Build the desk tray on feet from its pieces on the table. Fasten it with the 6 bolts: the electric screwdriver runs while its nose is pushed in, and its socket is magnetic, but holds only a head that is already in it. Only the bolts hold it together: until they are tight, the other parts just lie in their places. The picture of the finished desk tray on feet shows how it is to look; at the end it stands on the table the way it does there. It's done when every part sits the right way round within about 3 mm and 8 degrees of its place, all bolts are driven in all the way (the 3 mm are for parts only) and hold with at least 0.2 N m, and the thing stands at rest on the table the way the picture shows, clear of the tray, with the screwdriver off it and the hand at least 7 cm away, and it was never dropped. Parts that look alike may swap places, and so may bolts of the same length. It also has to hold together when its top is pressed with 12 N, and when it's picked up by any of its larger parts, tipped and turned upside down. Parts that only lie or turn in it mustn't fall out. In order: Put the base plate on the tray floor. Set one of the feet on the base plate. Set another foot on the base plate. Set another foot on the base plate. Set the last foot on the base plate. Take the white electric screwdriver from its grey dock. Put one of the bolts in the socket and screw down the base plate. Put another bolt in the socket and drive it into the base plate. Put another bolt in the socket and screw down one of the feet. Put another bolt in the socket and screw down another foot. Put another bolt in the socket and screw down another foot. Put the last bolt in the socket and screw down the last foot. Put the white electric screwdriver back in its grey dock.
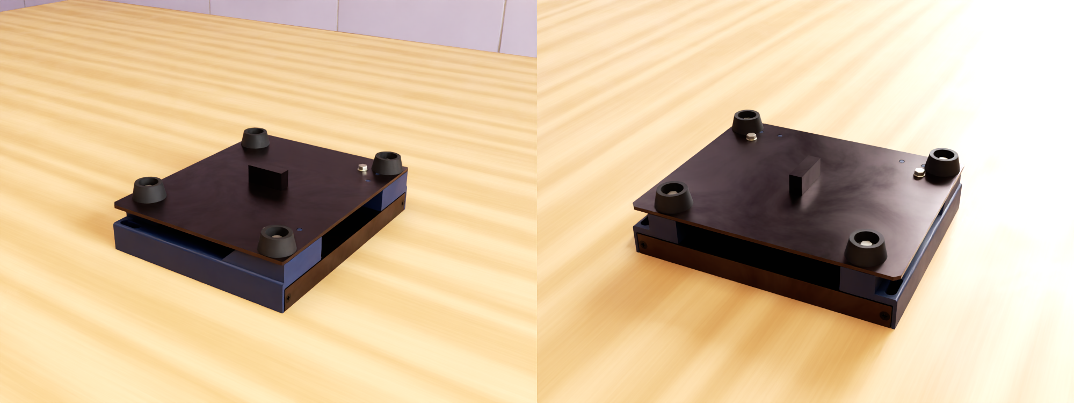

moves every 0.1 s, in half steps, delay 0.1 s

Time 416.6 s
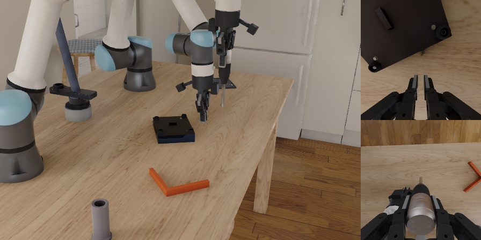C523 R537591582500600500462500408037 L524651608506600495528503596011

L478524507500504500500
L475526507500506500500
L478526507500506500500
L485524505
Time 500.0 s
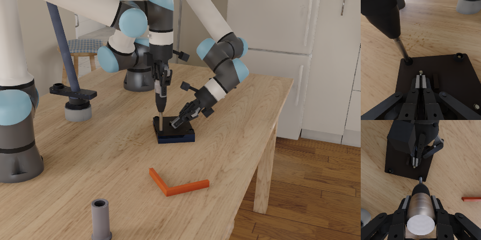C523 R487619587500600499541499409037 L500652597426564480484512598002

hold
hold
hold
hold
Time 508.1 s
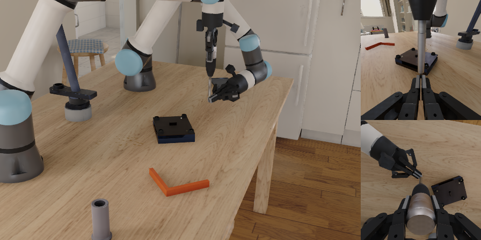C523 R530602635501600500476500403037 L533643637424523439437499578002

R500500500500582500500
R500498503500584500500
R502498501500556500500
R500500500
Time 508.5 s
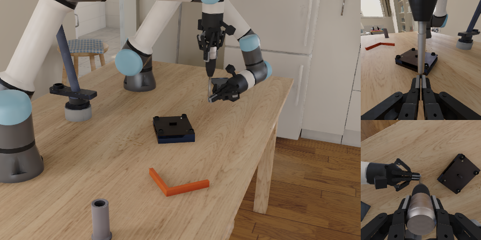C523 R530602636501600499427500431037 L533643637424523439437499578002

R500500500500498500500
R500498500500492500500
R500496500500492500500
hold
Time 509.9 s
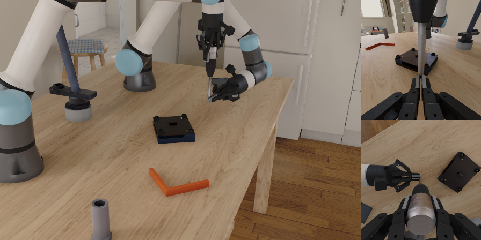C523 R530602636501600500428500431037 L533643637424523439437499578013

hold
hold
hold
hold
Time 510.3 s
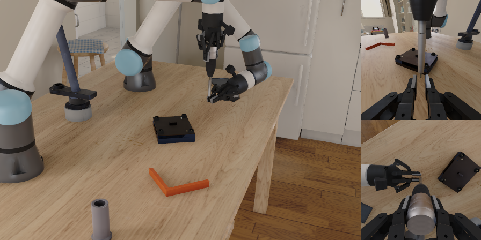C523 R530602636501600500428500431037 L533643637424523439437499578014

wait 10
R497494497 L503498503
R491490495500496500500 L508496507
R482488490500484500500 L515492513
R475492483500470500500 L526486522
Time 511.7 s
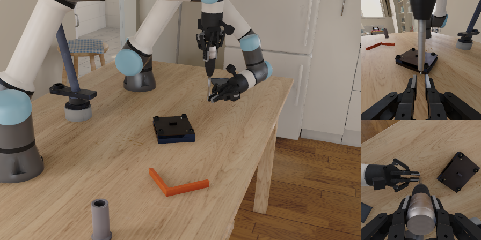C523 R529601635501600500429500430037 L534643638424523439437499578014

R466496478500454500500 L537478530
R459502477500436500500 L543470535
R454510476499424502500 L546466535
R453514475499420502500 L545466534
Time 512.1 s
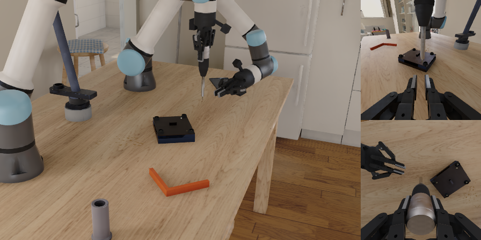C523 R522601631501600500457500410037 L541638644424523439437499577014

R451516473499420502500 L537470530
R457516476500426500500 L525480520
R465520480500436500500 L515488510
R472522486499450502500 L506496505
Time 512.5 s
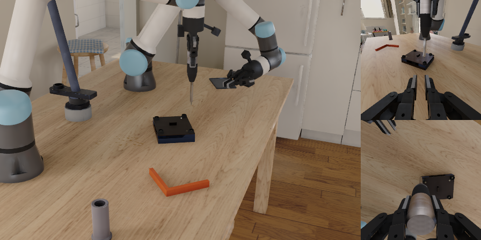C523 R512605625501600500516500401037 L550632650424523439437499578014

R481520491499470502500 L502500501
R491518495500486500500
R497510497500494500500
hold
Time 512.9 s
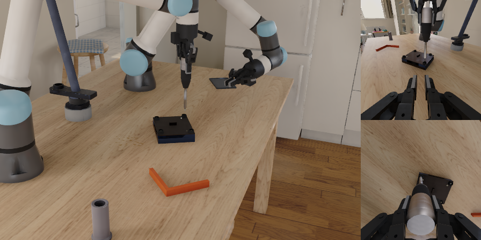C523 R507610623500600500541500409037 L550631651424523439437499578014

R500498500
hold
hold
hold
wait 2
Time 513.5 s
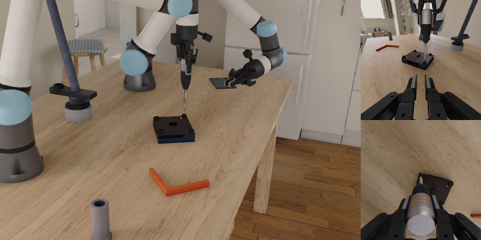C523 R507611623500600499541499409037 L550631651424523439437499578014

hold
hold
hold
hold
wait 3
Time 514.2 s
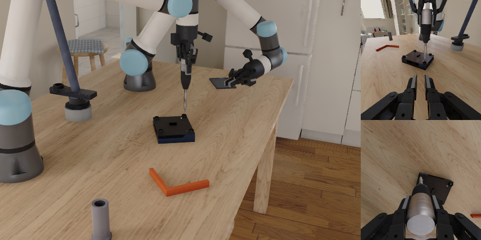C523 R507611623500600499541499409037 L550631651424523439437499578014

R500502500
R497510497
R495514496
R498512499
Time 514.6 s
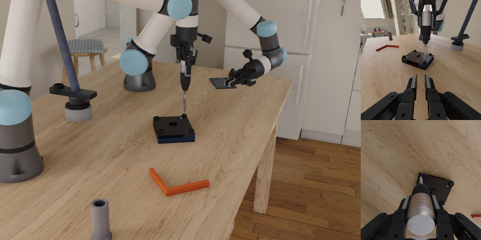C523 R507612622500600499541499409037 L550631651424523439437499578014

R500508500
hold
hold
hold
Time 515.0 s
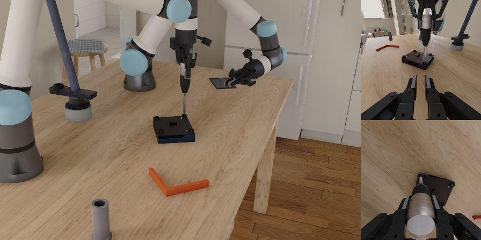C523 R507614622500600499541499409037 L550631651424523439437499578014

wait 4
R500500500
R500502500
R500502500
R500502500
R500502500
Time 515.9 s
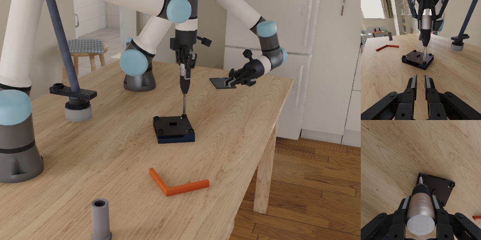C523 R507615622500600499541499409037 L550631651424523439437499578014

R500502500
R500502500
hold
hold
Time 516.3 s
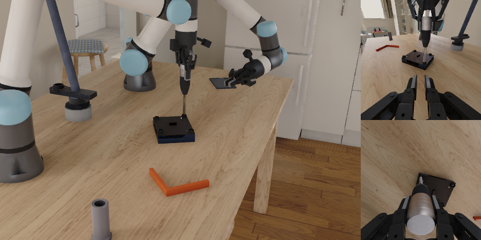C523 R507616622500600499541499409037 L550631651424523439437499578014

hold
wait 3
R500502500
R500508500
R500510500
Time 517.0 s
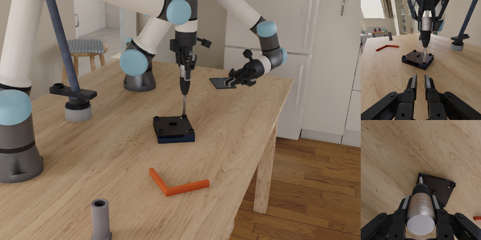C523 R507616622500600499541499409037 L550631651424523439437499578014

R500512500
R500514500
R500512500
hold
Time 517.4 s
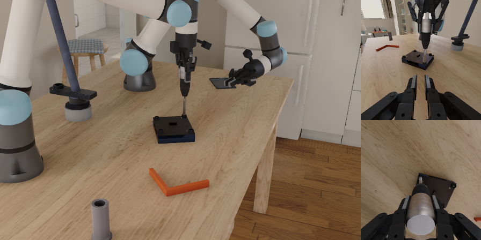C523 R507617622500600499541499409037 L550631651424523439437499578014

hold
hold
hold
hold
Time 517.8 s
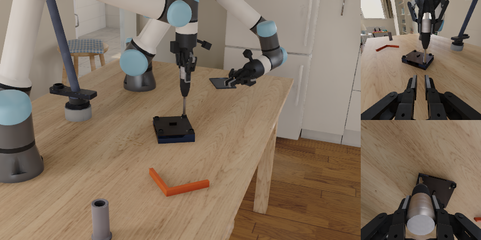C523 R507617622500600499541499409037 L550631651424523439437499578014

R500512500
R500514500
hold
R498514499
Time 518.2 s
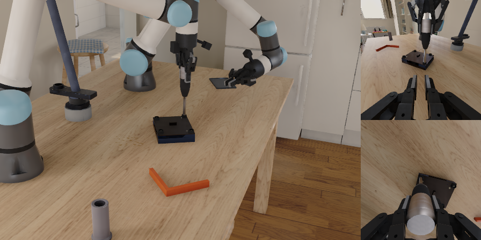C523 R507618622499600499541499409037 L550631651424523439437499578014

R498516499
hold
hold
hold
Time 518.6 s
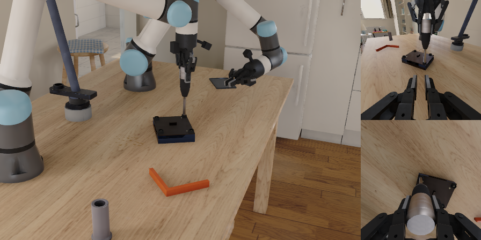C523 R507618622500600499541500409037 L550631651424523439437499578014

hold
hold
hold
hold
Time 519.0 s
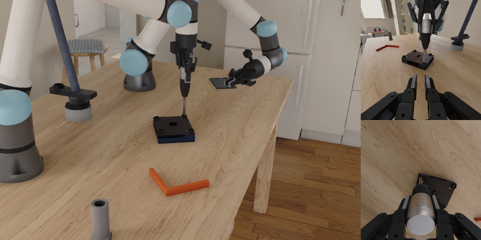C523 R507618622500600499541500409037 L550631651424523439437499578014

hold
hold
R500516500
hold
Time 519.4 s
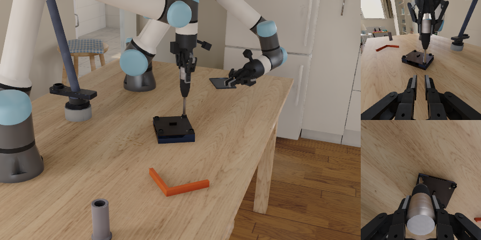C523 R507618622500600499541500409037 L550631651424523439437499578014

hold
hold
L498500499
L492502491501504498500
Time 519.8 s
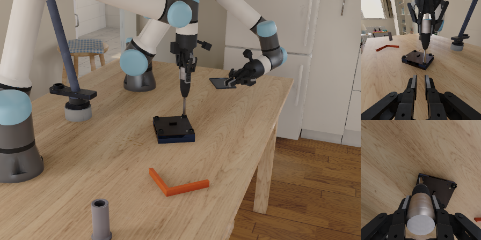C523 R507618622499600499541500409037 L550631651424523439437499578014

L486504480503510497492
R498514499 L476506463507516495500
L465508448509522492500
L457512436511528488500
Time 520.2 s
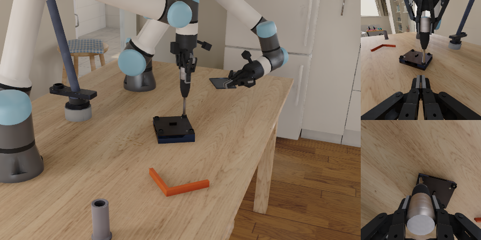C523 R507618622500600499541500409037 L547632646421526445443498582002

R500516500 L451514425512532486500
L449514421512532486500
L450512424512532484500
L450512424512530484500
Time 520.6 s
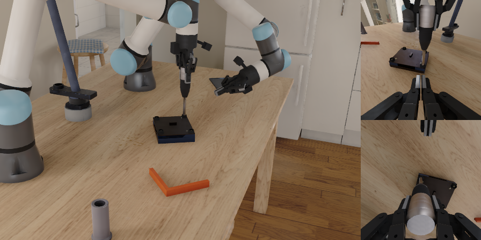C523 R507618622499600499541499409037 L537635631413537467463495593002

L448512425510528482500
L448512425509528481500
L451512425509528481500
R498514499 L453516427507526483500
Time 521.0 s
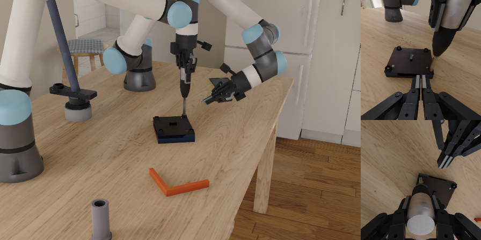C523 R507618622499600499541499409037 L526638614414551491484491598002

L454518431505524483500
L458526445502518486500
R500516500 L460532460502514489500
L469536478501508493500
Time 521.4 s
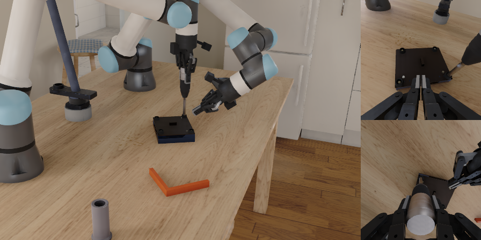C523 R507619622500600499541499409037 L516642599422561509502488599002

L478534492
L486526498
L492518501
R498514499 L496508502
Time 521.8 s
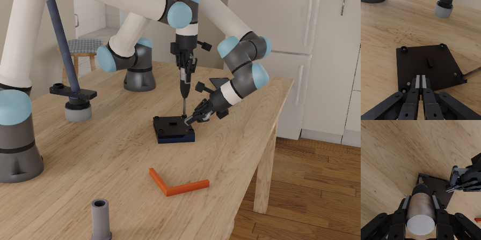C523 R507619622499600499541500409037 L511649596424564512505487599002

L499502502
L500500500
R498516499
hold
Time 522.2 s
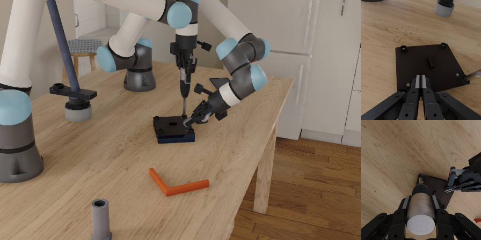C523 R507619622500600499542500409037 L510650596424564512505487599002

hold
L500504500
L502510501
L500512503
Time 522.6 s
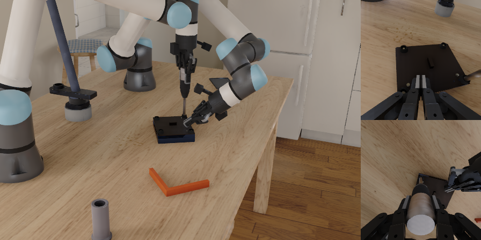C523 R507619622500600499541500409037 L510651596424564512505487599002

L500510503
hold
hold
hold
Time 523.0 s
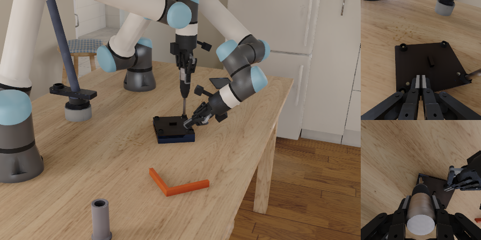C523 R507619622500600499541500409037 L510652596424564512505488599002

hold
hold
hold
hold
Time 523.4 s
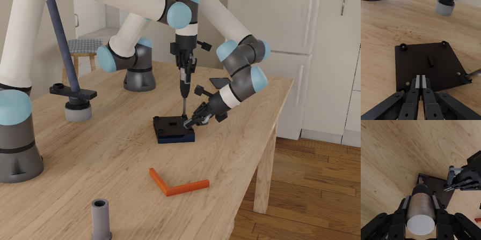C523 R507619622500600499541500409037 L510652596424564511505488599002

hold
hold
hold
hold
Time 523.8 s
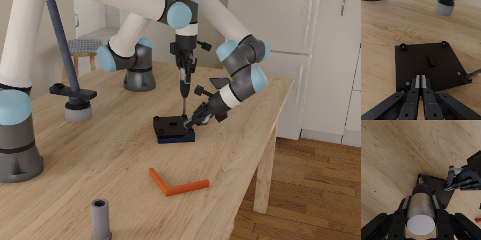C523 R507619622500600499541500409037 L510652596424564511505488599002

hold
hold
hold
hold
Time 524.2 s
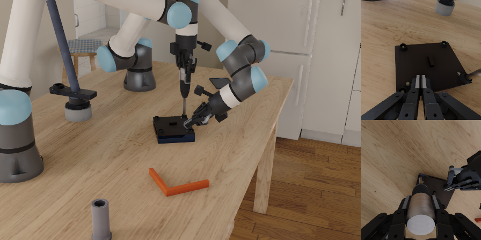C523 R507619622500600499541500409037 L510652596424564511505488599002

hold
hold
hold
hold
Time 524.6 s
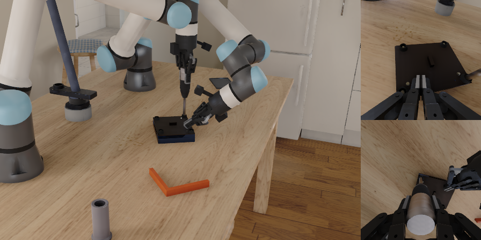C523 R507619622500600499541500409037 L510652597424564511505488599002

hold
hold
hold
hold
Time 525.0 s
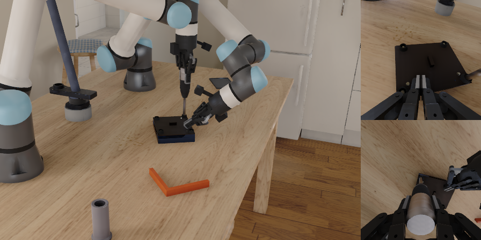C523 R507619622500600499541500409037 L510652597424564511505488599002

hold
hold
hold
hold
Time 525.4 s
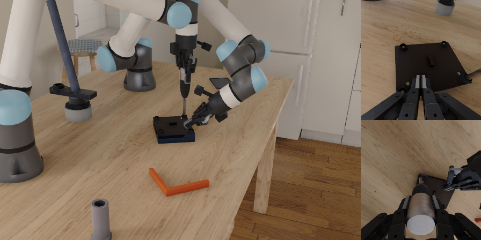C523 R507619622500600499541500409037 L510652597424564511505488599002

hold
hold
hold
hold
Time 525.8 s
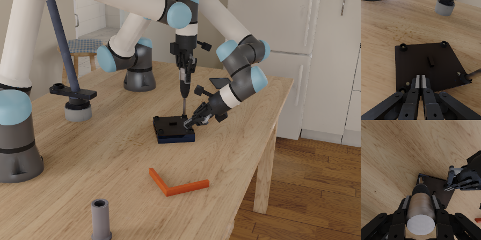C523 R507619622500600499541500409037 L510652597424564511505488599002

hold
hold
hold
hold
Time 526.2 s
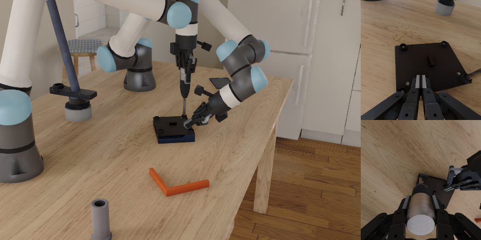C523 R507619622500600499541500409037 L510652597424564511505488599002

hold
hold
hold
hold
